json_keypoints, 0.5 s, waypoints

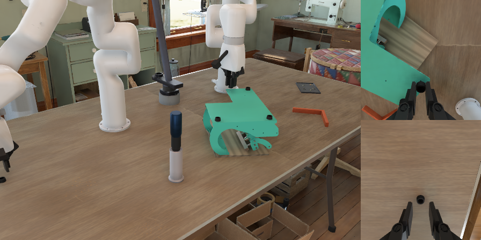R 177 -788 57, 0 0 -100, 0 -100 0, 31. L 313 74 175, 0 0 -100, -100 0 0, 17. Camera 1173 -911 616, -69 58 -43, 64 77 0
{"right": {"points": [176.7, -787.6, 176.5, 176.8, -762.4, 56.5, 176.6, -813.5, 56.6]}, "left": {"points": [312.5, 73.7, 294.6, 294.2, 73.5, 174.6, 331.2, 73.5, 174.6]}}

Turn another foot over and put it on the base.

{"right": {"points": [177.4, -788.5, 176.6, 177.3, -763.2, 56.5, 177.5, -814.3, 56.6]}, "left": {"points": [313.9, 72.6, 282.6, 288.6, 72.2, 162.5, 339.8, 72.3, 162.7]}}
